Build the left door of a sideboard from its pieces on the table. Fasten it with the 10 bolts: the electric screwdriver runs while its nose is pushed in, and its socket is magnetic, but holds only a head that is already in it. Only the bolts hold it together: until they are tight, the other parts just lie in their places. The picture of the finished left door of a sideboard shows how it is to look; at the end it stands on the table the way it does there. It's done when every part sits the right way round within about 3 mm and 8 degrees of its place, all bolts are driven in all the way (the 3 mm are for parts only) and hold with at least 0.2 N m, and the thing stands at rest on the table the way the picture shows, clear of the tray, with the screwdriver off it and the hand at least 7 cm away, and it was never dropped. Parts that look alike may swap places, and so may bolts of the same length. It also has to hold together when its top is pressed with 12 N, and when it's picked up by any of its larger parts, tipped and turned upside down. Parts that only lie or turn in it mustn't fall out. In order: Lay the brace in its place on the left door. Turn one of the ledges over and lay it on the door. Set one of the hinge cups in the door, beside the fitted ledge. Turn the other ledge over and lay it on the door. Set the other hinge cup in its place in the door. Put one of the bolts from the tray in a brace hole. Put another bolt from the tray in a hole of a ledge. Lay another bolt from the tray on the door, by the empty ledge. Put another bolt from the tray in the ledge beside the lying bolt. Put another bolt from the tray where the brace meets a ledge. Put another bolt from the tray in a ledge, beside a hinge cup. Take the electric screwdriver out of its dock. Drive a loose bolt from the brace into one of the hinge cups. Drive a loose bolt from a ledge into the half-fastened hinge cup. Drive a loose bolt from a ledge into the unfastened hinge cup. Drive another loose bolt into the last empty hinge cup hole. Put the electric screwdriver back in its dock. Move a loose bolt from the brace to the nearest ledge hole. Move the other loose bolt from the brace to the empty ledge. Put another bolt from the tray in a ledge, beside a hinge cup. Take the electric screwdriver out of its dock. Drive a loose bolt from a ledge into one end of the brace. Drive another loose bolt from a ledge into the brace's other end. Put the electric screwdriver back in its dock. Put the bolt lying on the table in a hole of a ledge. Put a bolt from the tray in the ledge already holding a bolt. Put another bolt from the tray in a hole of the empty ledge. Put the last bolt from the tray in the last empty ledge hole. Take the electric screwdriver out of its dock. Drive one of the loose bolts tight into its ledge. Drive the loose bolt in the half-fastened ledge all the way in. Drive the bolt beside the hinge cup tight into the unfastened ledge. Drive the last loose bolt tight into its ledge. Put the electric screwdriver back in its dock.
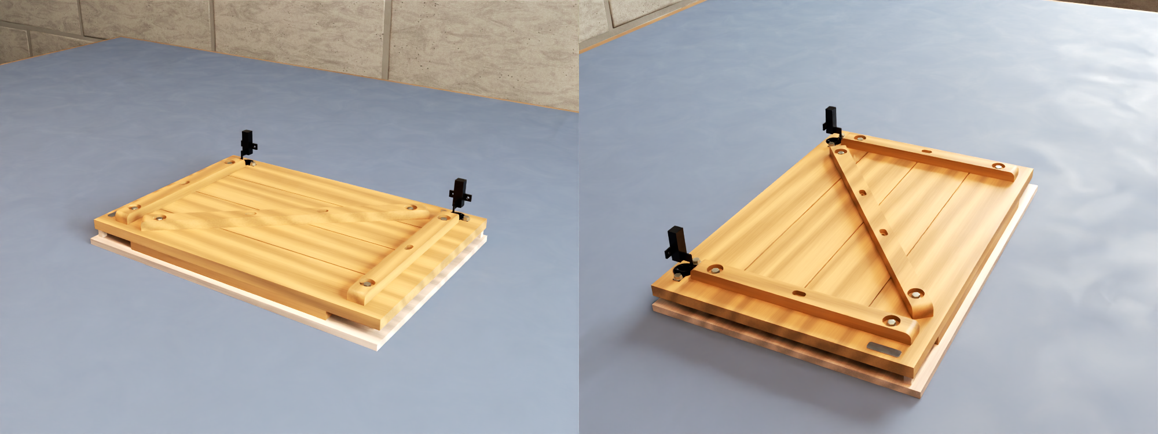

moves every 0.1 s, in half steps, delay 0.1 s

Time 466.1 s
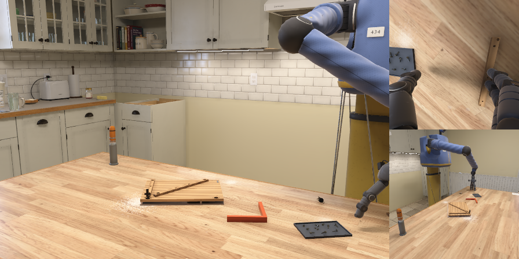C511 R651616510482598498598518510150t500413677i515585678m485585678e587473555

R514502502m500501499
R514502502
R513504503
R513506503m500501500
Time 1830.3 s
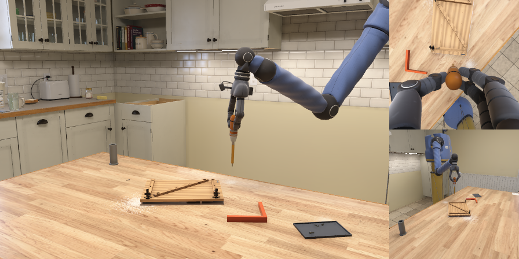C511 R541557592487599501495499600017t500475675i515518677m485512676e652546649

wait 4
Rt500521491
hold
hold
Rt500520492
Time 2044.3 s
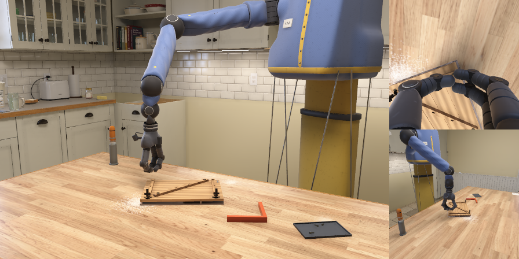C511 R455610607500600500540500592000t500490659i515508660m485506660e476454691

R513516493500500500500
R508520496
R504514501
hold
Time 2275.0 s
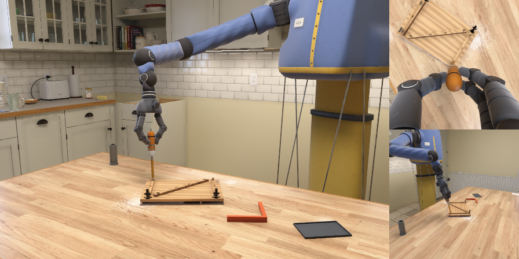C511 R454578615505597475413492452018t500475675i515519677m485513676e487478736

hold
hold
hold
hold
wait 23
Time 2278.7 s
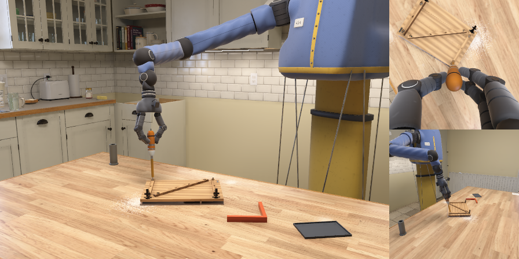C511 R454577615504596474413491452018t500475675i515519677m485513676e487477737

R503492505492500501500
R503494502
hold
hold
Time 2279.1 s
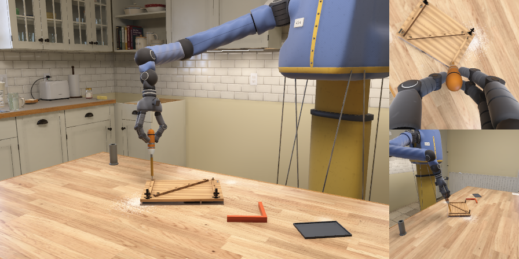C511 R454576616504595470413488453018t500475675i515519677m485513676e488478742

Rm500493497
hold
hold
hold
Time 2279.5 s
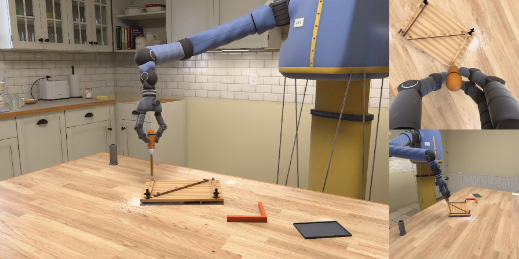C511 R454576616504595470413489453018t500475675i515519677m485513676e488478742

Rm500494498
hold
hold
hold
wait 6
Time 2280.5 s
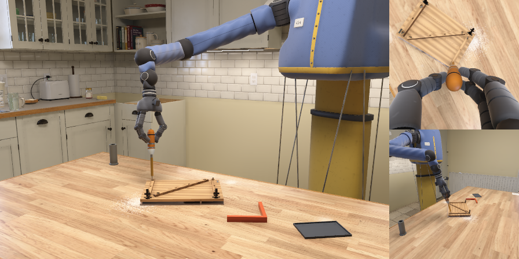C511 R454576616504595470413489453018t500475675i515519677m485513676e488478742

hold
hold
hold
hold
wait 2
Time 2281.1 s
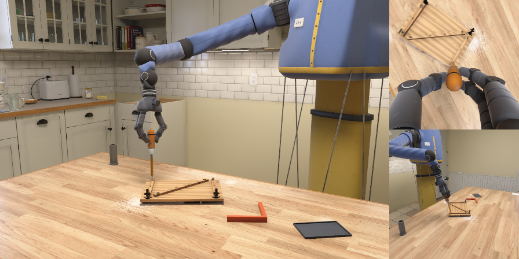C511 R454576616504595470413489453018t500475675i515519677m485513676e488478742

hold
hold
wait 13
Rt500519492
hold
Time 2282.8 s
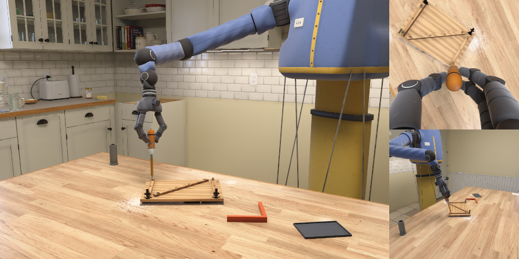C511 R454576616504595470413489453018t500475675i515519677m485513676e488478742

R504498498
R505502497
R505504497
R504502498
R502500497
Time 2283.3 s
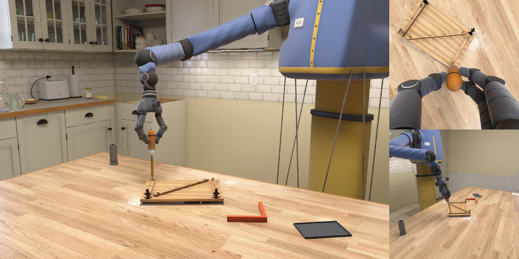C511 R454577616504595470413489453018t500475675i515519677m485513676e488479741

R502498497m500493497
R504498498
R504498498
R503496500
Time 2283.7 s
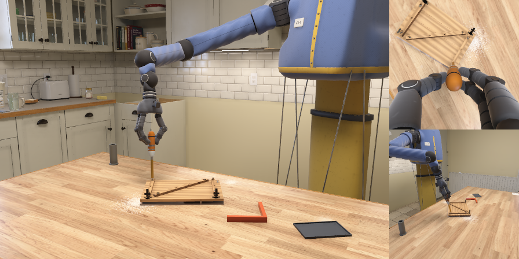C511 R454578615504595470413489453018t500475675i515518677m485513676e488479741

hold
hold
hold
Rm500494498
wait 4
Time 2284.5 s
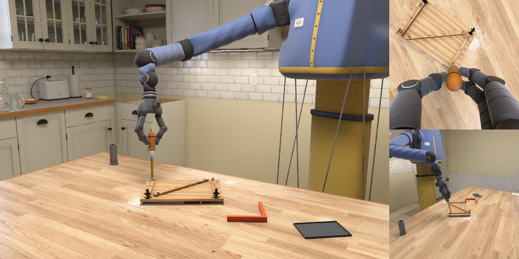C511 R454578615504595470413489453018t500475675i515519677m485513676e488479741

hold
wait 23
R503494500
R504494501
R503496502
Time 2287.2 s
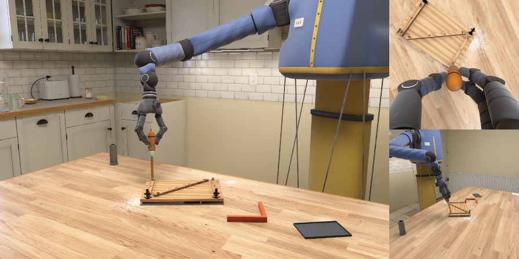C511 R454578615504595470413489453018t500475675i515519677m485513676e488479741

R503496502
R503496502
R503496502
R503496502
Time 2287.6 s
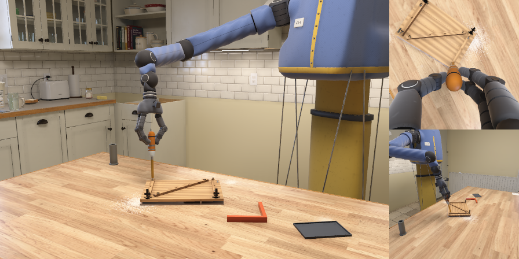C511 R454578616504595470413489453018t500475675i515519677m485513676e488479741

hold
R503496502
R505496504
hold
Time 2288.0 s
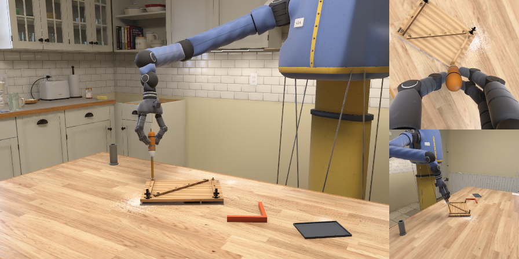C511 R455578616504595470413488453018t500475675i515518677m485513676e488479742

hold
R504494495504500501500
R503494490507500501500
R503494487509500502500
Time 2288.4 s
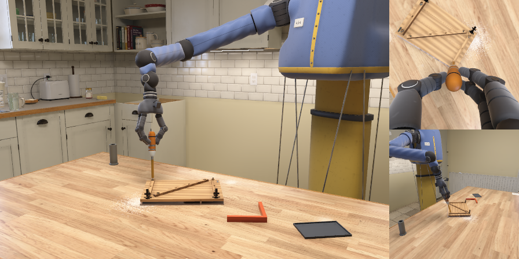C511 R455578616503596471413489453018t500475675i515518677m485513676e488479741

R504496488509500502500m500493497
R504494488507500501500
R504492488507500501500
R504492488507500501500
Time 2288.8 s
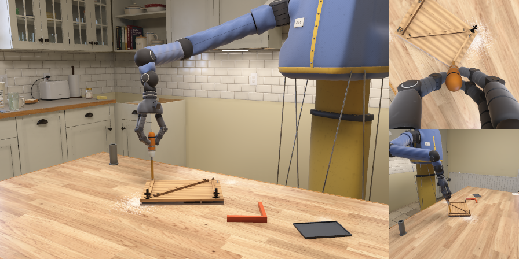C511 R455578614503597477413491452018t500475675i515518677m485513676e487478735

R504494488507500501500
R504496488509500502500
R506496487509500502500
R504496488507500501500
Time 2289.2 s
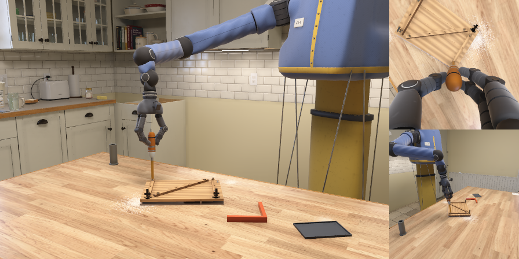C511 R455578611502598482413493452018t500475675i515518677m485513676e487477728

R504494485506500502500
R503494487506500502500
R504494488507500501500
R507496488507500501500
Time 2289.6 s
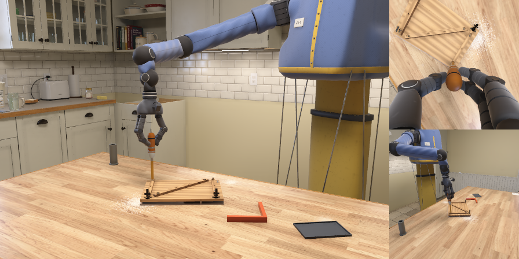C511 R455578609501599486413495452018t500475675i515519677m485513676e487476721

R506498487509500502500
R504498488509500502500
R506496487507500501500
R502496491
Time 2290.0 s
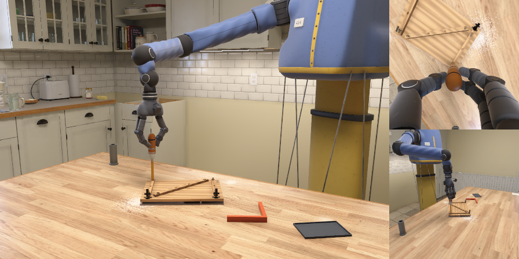C511 R456578606501600492413497451018t500475675i515518677m485513676e487475714

R504496495503500502500
R504498498
R504500498
R503502500
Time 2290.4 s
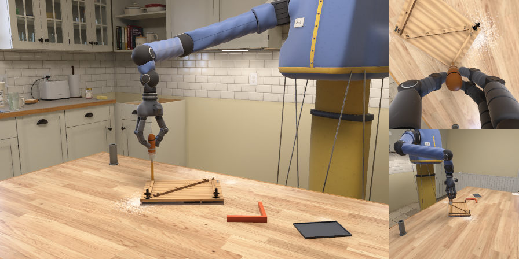C511 R456578605500600495413498451018t500475675i515519677m485513676e487474710

hold
R503496500
hold
hold
hold
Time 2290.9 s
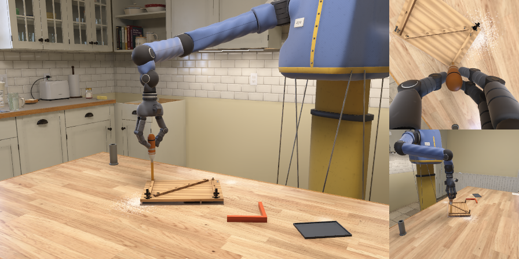C511 R456578605500600495413498451018t500475675i515519677m485513676e487474710

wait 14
Rm500494498
hold
hold
hold
hold
hold
Rt500519493
hold
hold
hold
hold
hold
hold
hold
hold
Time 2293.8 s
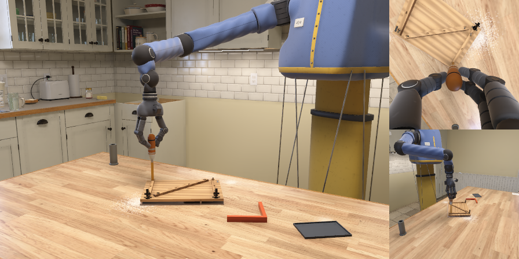C511 R456578605500600495413498451018t500475675i515519677m485513676e487474710

hold
R503498500e499492494
R503500500e498486493
R503502500e498488493
R504504498e498490493
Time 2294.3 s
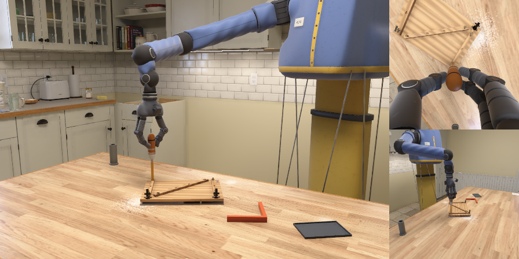C511 R456578605500600495413498451018t500475675i515519677m485513676e487472710

R504504498e498490493
Re498488493
R504504501e497488495
hold
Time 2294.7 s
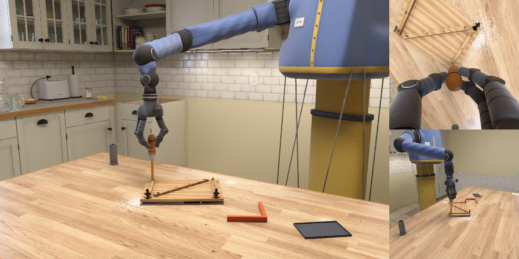C511 R456579605500600495413498451018t500475675i515519677m485513676e486469709

R503502500e498490493
R503502500e497484490
Re499486492
hold
